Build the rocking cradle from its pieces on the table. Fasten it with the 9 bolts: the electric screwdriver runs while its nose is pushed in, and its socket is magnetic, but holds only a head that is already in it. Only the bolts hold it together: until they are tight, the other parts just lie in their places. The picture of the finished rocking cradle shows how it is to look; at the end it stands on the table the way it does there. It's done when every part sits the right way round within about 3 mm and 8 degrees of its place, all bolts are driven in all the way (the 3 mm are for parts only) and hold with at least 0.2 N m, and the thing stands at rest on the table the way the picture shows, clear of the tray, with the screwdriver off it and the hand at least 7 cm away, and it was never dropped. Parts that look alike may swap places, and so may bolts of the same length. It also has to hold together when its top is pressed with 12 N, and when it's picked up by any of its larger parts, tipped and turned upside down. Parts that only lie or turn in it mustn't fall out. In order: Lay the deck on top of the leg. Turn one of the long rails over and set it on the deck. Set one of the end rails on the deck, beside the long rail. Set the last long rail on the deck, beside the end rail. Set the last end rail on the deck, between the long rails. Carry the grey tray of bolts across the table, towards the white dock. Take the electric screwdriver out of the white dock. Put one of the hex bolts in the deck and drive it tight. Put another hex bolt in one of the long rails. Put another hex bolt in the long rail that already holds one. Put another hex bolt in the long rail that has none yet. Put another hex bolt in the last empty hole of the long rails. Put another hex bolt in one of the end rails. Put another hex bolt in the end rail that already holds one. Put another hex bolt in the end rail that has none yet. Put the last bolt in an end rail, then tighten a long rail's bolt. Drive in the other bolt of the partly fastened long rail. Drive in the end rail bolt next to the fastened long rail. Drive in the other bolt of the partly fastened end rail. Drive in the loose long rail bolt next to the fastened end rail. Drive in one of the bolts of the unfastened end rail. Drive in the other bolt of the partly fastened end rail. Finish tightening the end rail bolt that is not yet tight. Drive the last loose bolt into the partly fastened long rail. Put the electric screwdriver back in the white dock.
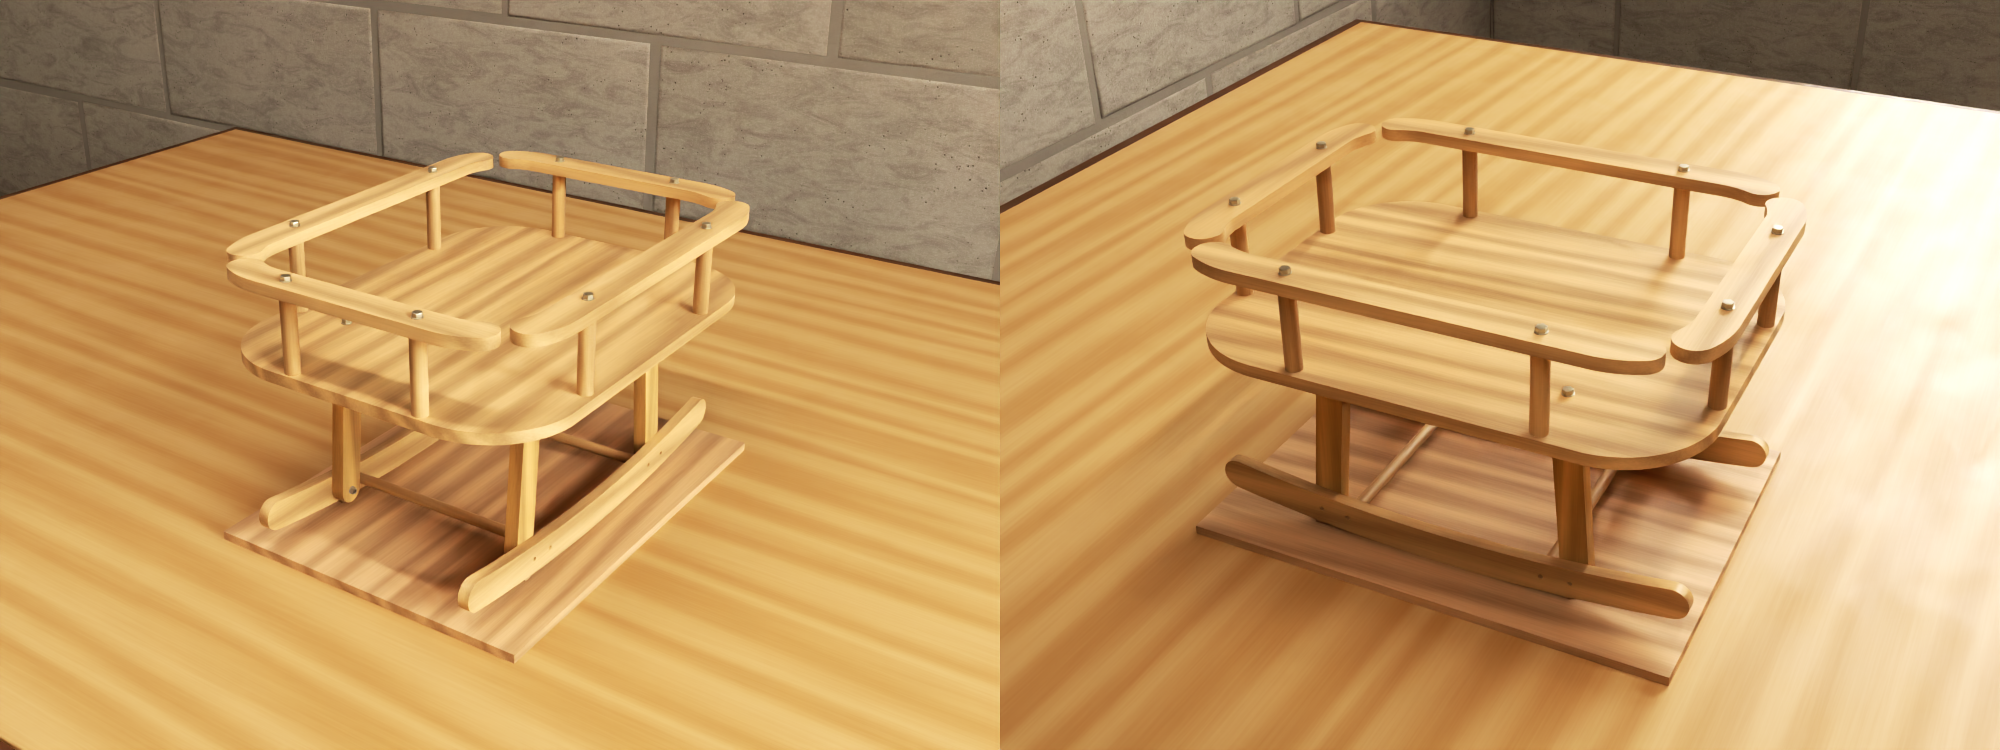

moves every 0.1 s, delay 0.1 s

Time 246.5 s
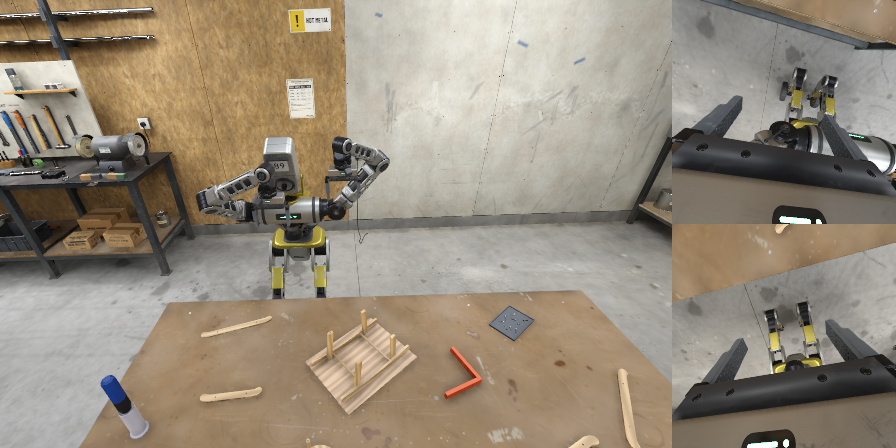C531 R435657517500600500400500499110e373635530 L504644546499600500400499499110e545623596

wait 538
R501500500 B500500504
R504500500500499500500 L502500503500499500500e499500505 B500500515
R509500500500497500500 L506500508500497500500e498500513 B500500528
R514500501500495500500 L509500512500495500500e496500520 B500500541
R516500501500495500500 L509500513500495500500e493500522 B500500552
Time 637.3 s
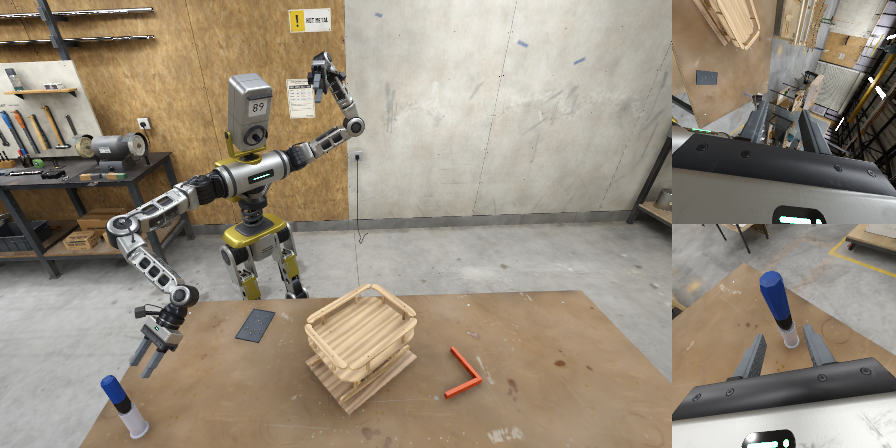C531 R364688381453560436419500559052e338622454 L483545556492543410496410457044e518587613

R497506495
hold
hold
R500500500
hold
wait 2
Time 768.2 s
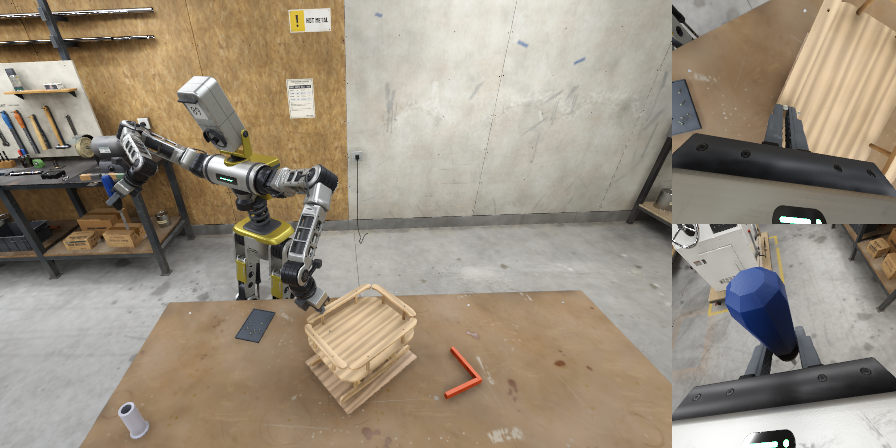C531 R284627521420561498497500600032e287578579 L485685432524592530577500436006e488594472

hold
hold
hold
hold
hold
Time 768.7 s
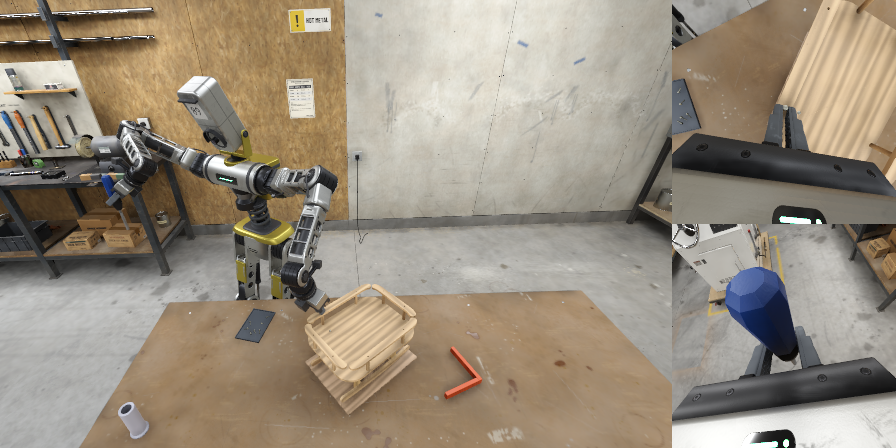C531 R284627521420561498497500600032e287578579 L485685432524592530577500436006e488594472

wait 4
L500501501
hold
L499501501
hold
hold
hold
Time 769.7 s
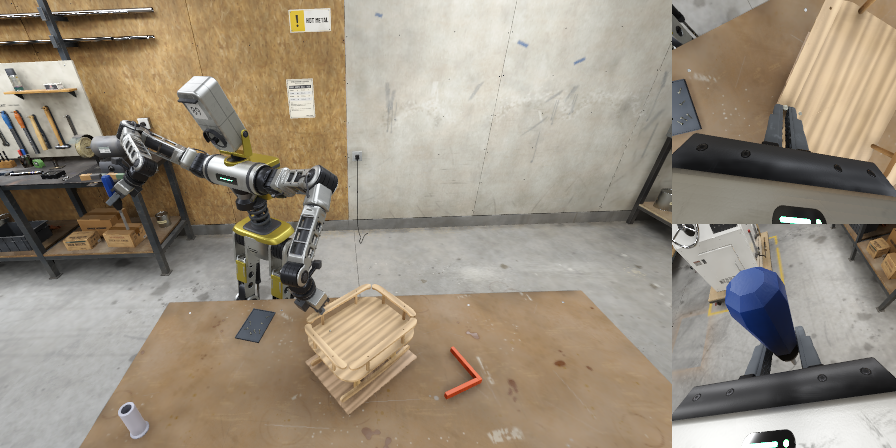C531 R284627521420561498497500600032e287578579 L484686432524592530577500436006e488594472

hold
L500500499500500500515
L500500499500500500507
hold
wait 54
L500498501
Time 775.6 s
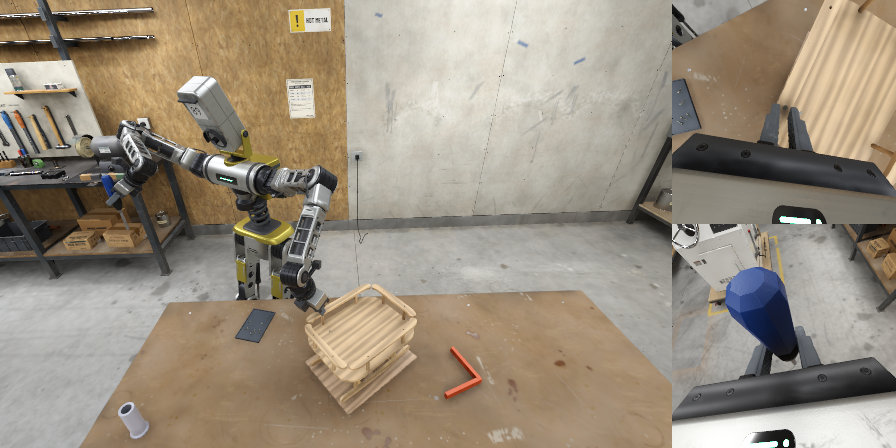C531 R284627521420561498497500600032e287578579 L484686432524592530577500436013e488594472

L500495501
L498491501500501501500
L492486501500502505500
L483484502501503510504
L473484503502505515500
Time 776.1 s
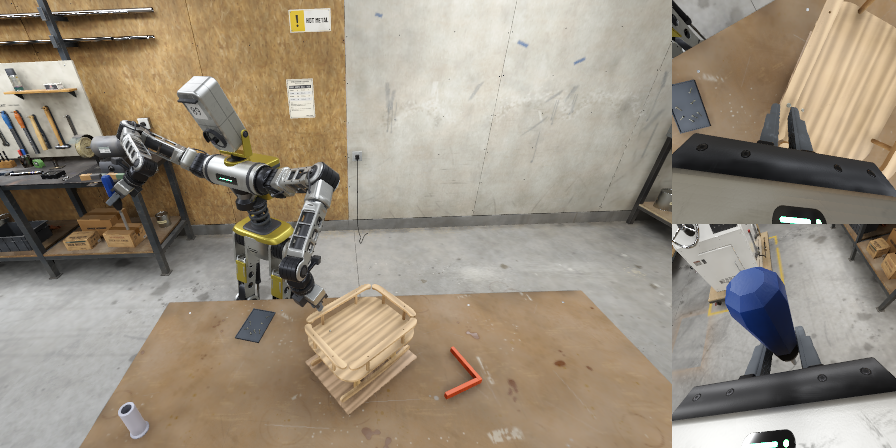C531 R284627521420561498497500600032e287578579 L481681432520593530576504435013e489592474

L463488504501507520503
L454495506499509525500
L450505508497510527500
L450514507493509527500
L452521506490508525503
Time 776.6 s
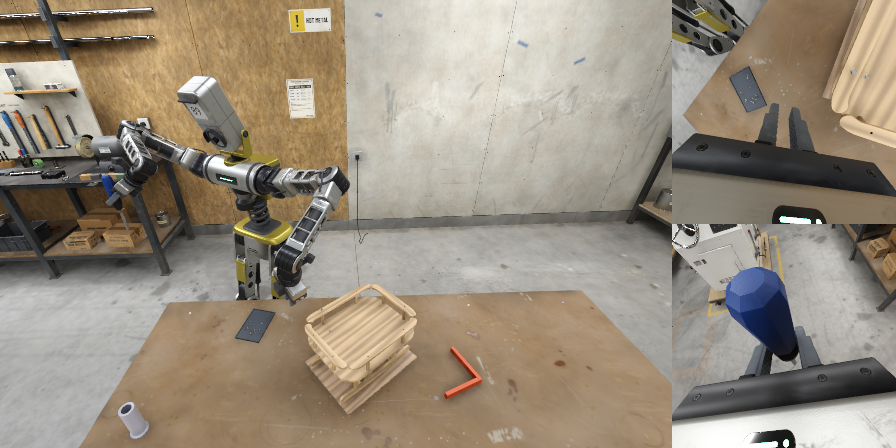C531 R284627521420561498497500600032e287578579 L458679436484595528556532424016e497597479

L457525506488507523500
L461529507487506521500e514535512
L462534508485505520500
L463535510484504519500
L464535513483503517500
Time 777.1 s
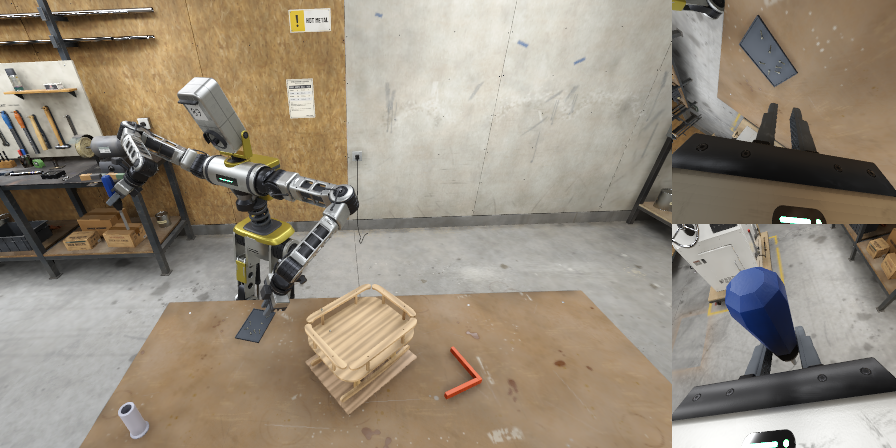C531 R284627521420561498497500600032e287579580 L435694441448585511531531410019e505616485

L467535517483502516504e504529510
L469533520483501515500
L471532521484500513497e503545520
L473532521485499512500
L476530519487499510500
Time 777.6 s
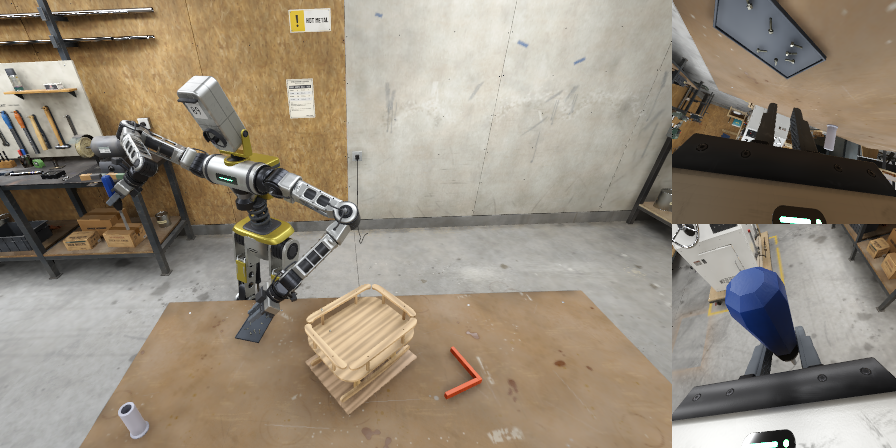C531 R284628521420561498497500600032e287578579 L418712451426566489523510403021e508634491

L482529514491499507500
L489526509495499505500
L495521504497499502500
L499516502
L500511501500500500500
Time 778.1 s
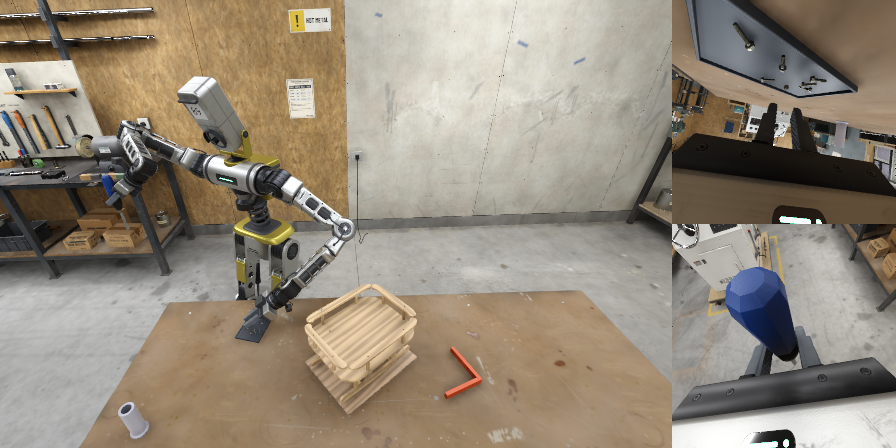C531 R284627521420561498497500600032e287578580 L411726457420556480524499403021e504657505

L500507501
hold
hold
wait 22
L500500500500500500494
L500501500
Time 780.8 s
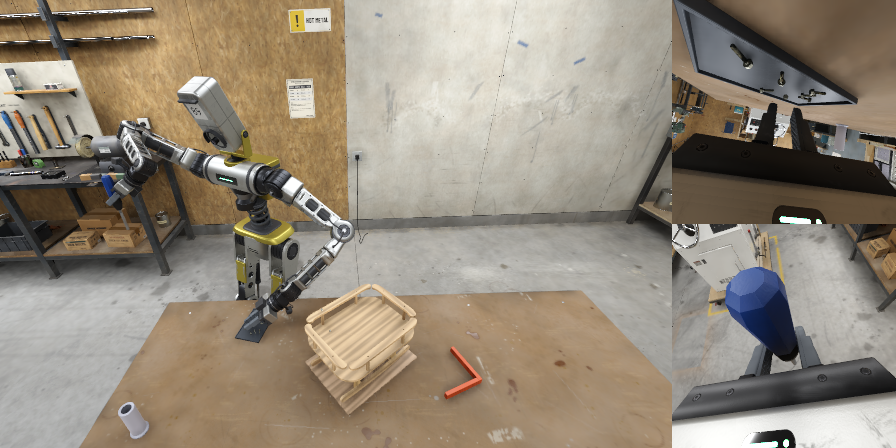C531 R284627521420561498497500600032e287578580 L411729457420557480524500403021e503660507

L499503500500500500491
L499505500500499500500
L499505500
L499505501
L500505501
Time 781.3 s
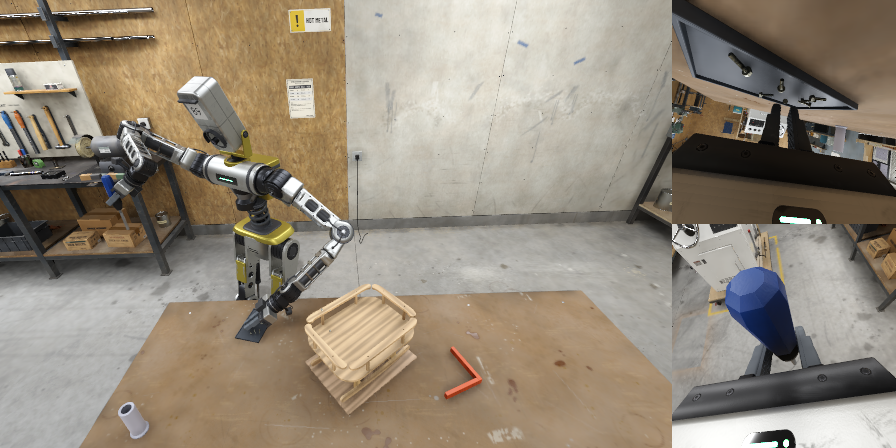C531 R284627521420561498497500600032e287578580 L410730457420557480525500403012e502661507

L500504500
L500502500
L501502500
hold
L500500500
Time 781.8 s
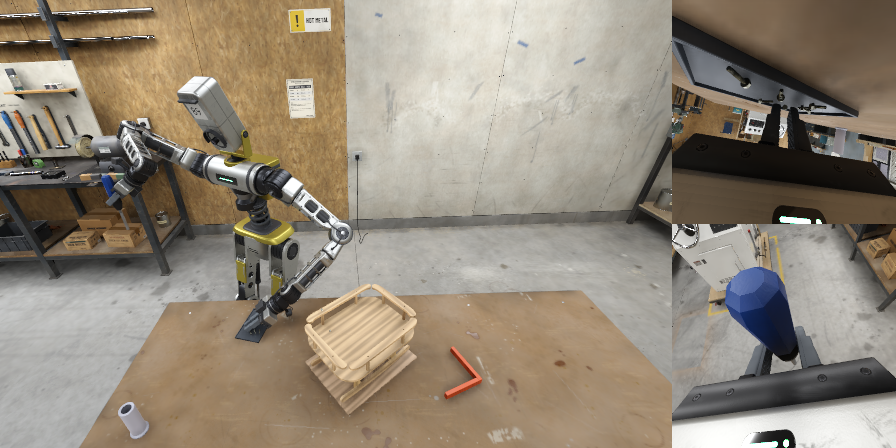C531 R284627521420561498497500600032e287578580 L410732457420557480524500403012e501663508

L500500500500500500489
hold
hold
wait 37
L500499501
L500496501
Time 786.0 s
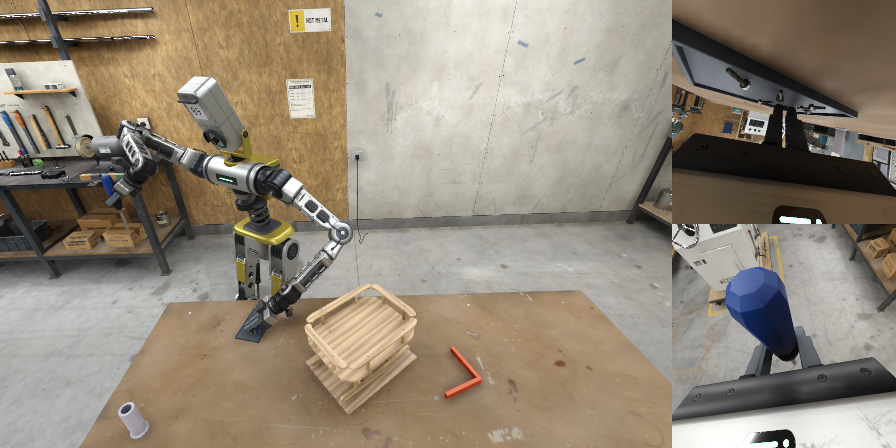C531 R284627521420561498497500600032e287578580 L410732457420557480524500403006e501663508

L499492501
L499485504502501500500
L498480508505501499500
L497477512510503497500
L496475515516504494500
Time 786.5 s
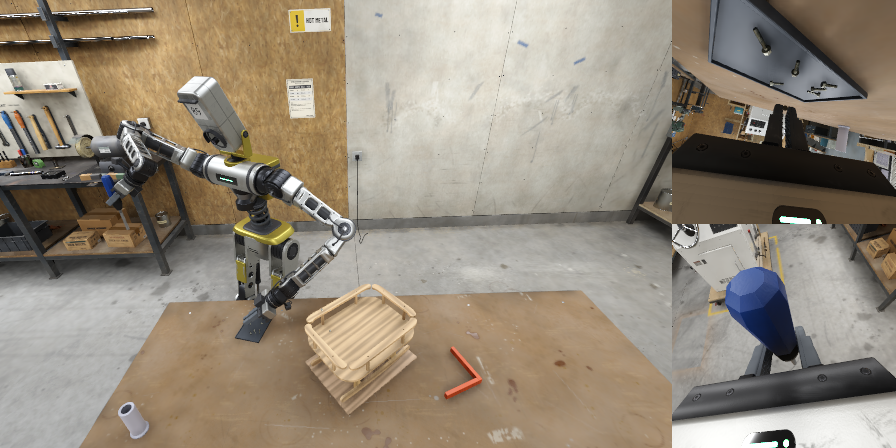C531 R284627521420560498497500600032e287578580 L409725460421559484523505403006e504656503

L499476518521503489500
L505478517524501485500
L511481515524499482500
L516482512522497479500
L520482509520494477500
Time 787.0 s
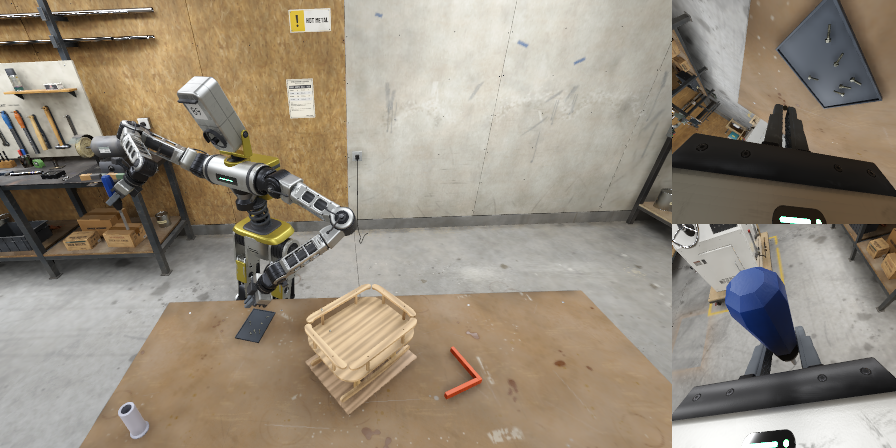C531 R284627521420560498497500600032e287578580 L412713469439578513527536411006e505638488

L523481507518493476500
L526480507517492475500
L529480507515491474500
L531481507514490473500
L535480506513490473500
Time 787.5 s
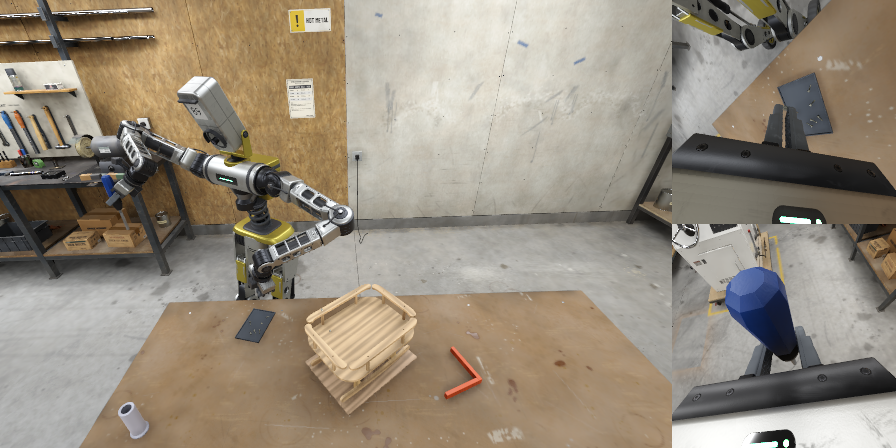C531 R284627521420561498497500600032e287578580 L427702472478592533559540430006e503634484

L539478504511490474500
L542477502509490475500
L546477500508490477500
L549478497506491480500
L550482495503492484500
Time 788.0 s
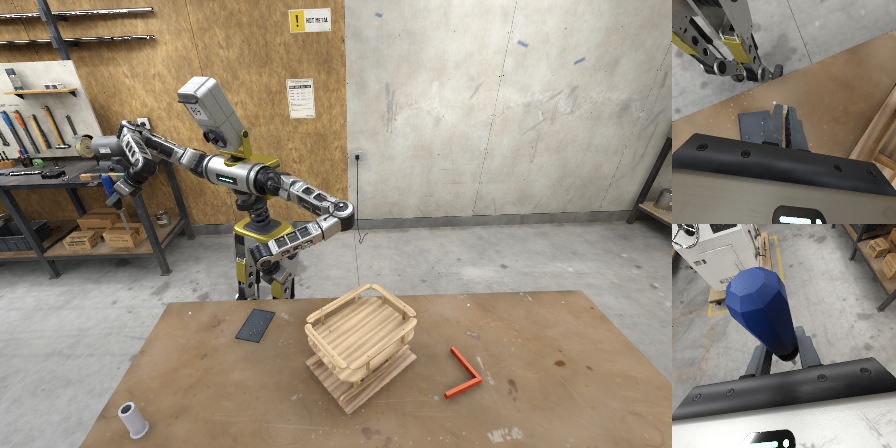C531 R284627521420561498497500600032e287578580 L450689473513587547585515449006e503629483

L550485494501493487500
L549485491499495490500
L547485489497496494500
L547487488496496497500
L547489487496496498500
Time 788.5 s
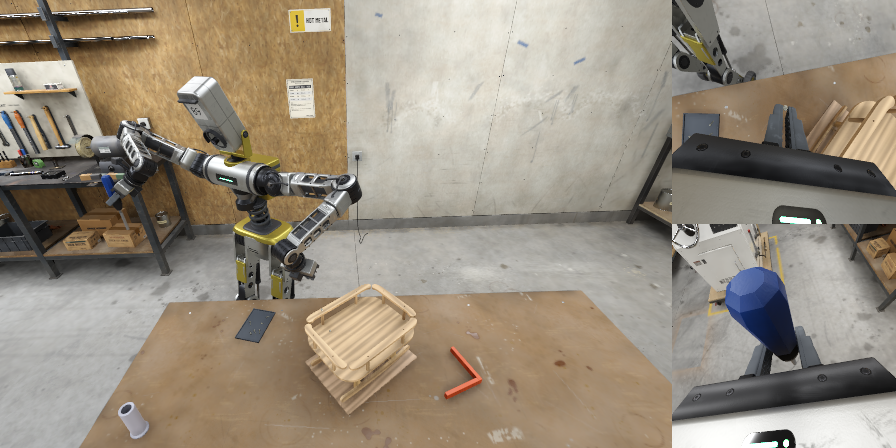C531 R284627521420561498497500600032e287578580 L477681467524585547591497459006e508608489

L546492487495497500500
L546495487494498502500
L546496486494498504500
L543498485495498505500
L536503486496498504500
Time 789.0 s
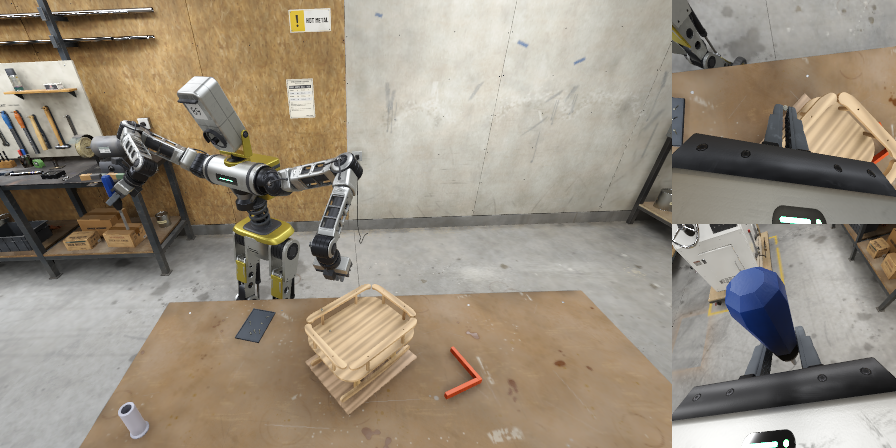C531 R284627521420561498497500600032e287578580 L502677459518590540594497465006e508594497

L527508490497499503500
L516511493498500502500
L508511496498500501500
L503510498
L500506499
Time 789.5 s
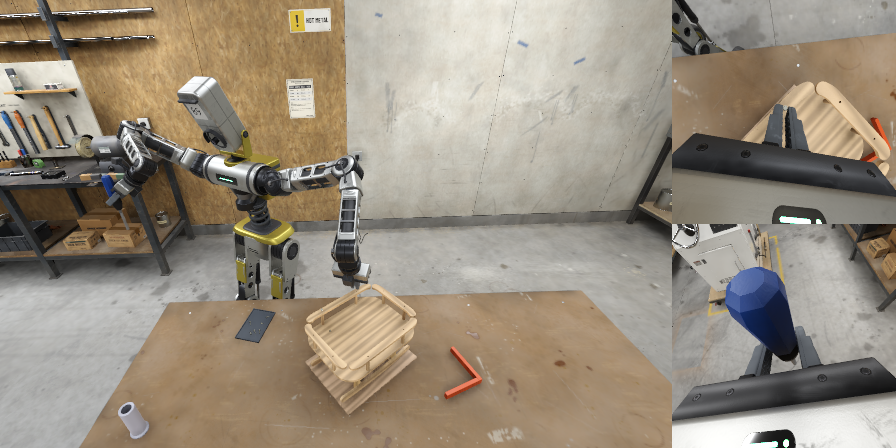C531 R284627521420561498497500600032e287578580 L513682454513592537594500466006e509596497

L499503500
L500501500
hold
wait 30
L500501500
L500502500
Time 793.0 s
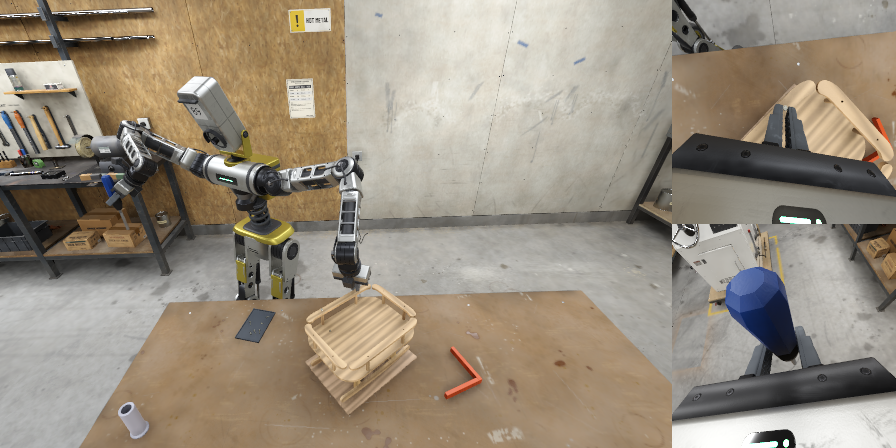C531 R284627521420561498497500600032e287578580 L513683454513592537594500466006e509597497

L500503499
L500504499
hold
L500502500
hold
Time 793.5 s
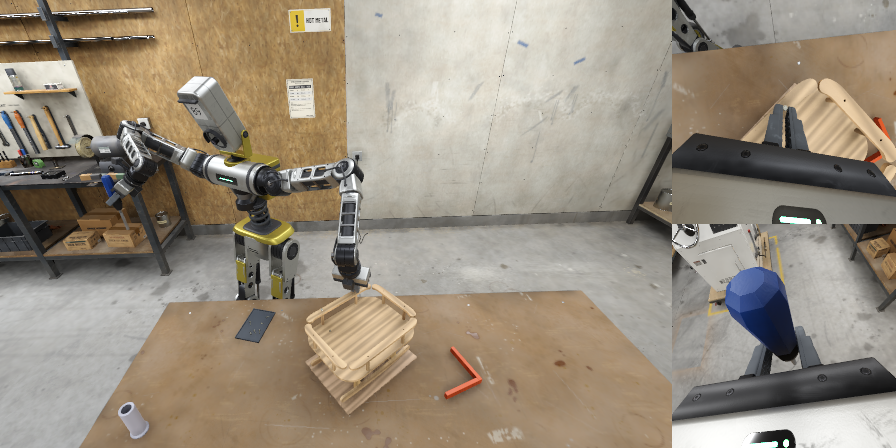C531 R284627521420561498497500600032e287578580 L513684454513592537594500466006e509598496

L500501500
hold
hold
hold
hold
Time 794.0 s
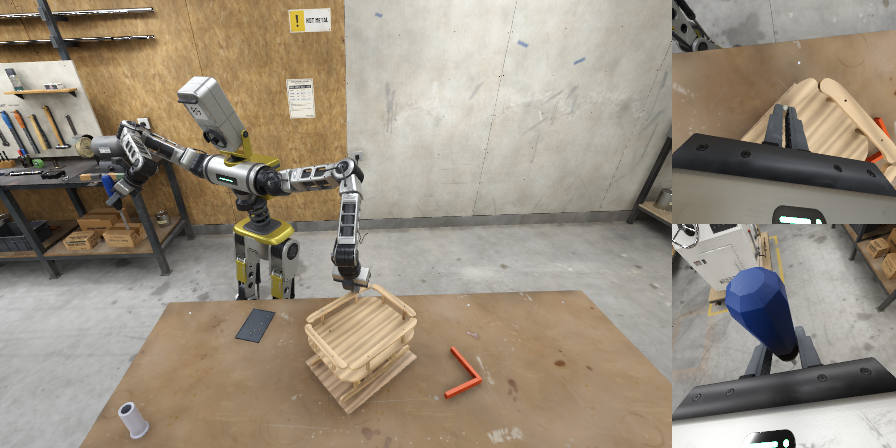C531 R284627521420561498497500600032e287578580 L513685454513592537594500466006e509598496

hold
hold
hold
hold
hold
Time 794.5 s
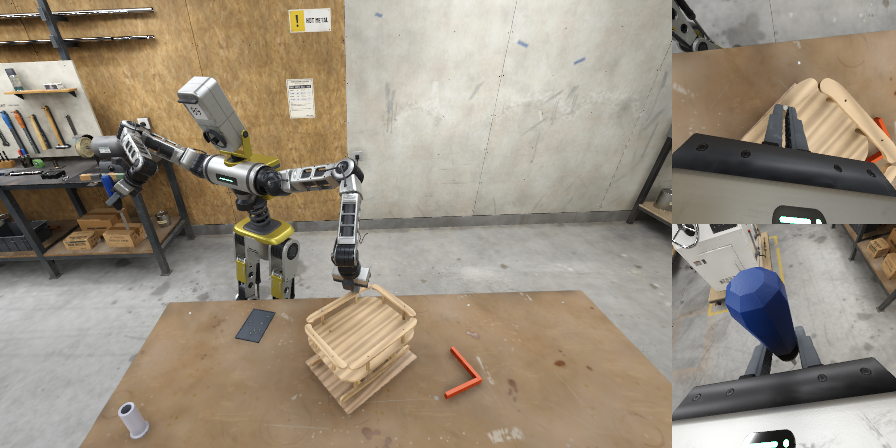C531 R284627521420561498497500600032e287578580 L513685454513592537594500466006e509598496

hold
L499501500
hold
hold
hold
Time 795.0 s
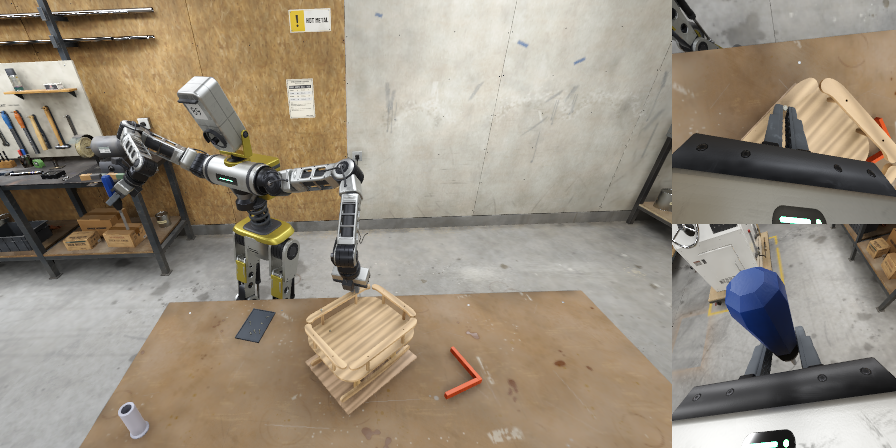C531 R284627521420561498497500600032e287578580 L512685454513592537594500466006e509598496

hold
L501500500500500500514
L501500500500500500507
L500500500
hold
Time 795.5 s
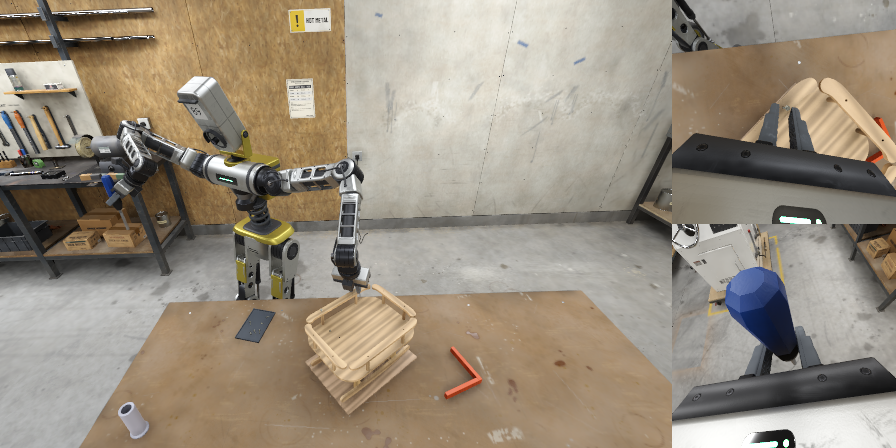C531 R284627521420561498497500600032e287578580 L513685454513592537594500466013e509598496

hold
hold
hold
hold
hold
